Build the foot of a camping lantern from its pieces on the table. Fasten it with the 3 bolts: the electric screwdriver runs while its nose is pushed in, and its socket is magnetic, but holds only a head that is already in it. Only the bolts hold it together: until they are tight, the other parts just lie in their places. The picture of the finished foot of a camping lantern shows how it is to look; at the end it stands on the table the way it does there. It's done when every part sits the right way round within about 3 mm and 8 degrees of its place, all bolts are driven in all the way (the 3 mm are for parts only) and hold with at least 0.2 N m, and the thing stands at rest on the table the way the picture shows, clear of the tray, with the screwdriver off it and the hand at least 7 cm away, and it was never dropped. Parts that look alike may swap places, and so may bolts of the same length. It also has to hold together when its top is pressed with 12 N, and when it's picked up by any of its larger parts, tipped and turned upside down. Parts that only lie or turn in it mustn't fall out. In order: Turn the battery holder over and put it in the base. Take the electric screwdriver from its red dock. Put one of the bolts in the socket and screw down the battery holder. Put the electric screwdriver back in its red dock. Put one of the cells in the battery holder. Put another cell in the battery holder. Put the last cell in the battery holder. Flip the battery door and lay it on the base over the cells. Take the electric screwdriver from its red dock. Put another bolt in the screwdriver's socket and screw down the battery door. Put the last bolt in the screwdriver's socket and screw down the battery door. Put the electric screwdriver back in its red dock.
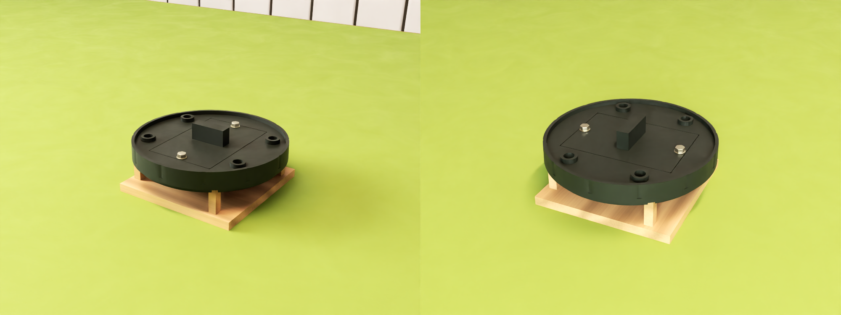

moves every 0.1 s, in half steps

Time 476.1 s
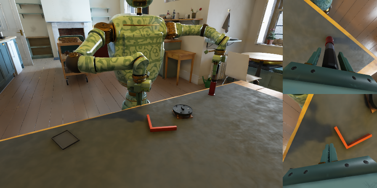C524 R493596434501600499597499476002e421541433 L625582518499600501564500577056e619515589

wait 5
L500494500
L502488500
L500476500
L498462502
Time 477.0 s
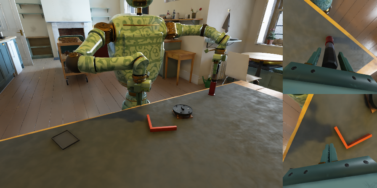C524 R493596434501600499597499476002e421541433 L626580518499600501564500577056e619515590

L498448500
L498438498
L492434499
L486438502
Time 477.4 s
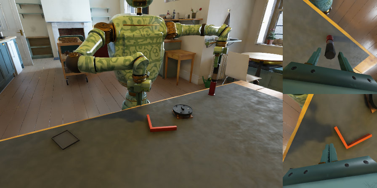C524 R493596434501600499597499476002e421541433 L625567518499600500564500577056e619514591

L472444505
L461452507
L452464506
L450474504
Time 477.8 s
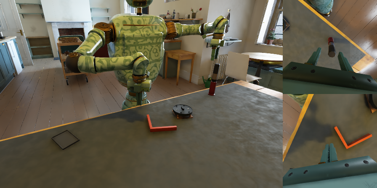C524 R493596434501600499597499476002e421541433 L617557519499600500564500577056e618513591

L458482503
L470490502
L482496500
hold
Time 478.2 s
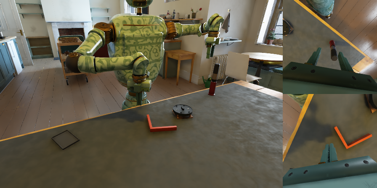C524 R493596434501600499597499476002e421541433 L611554520499600501564500577056e619512590

hold
hold
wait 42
R500500500500500500540
R500500500500500500540
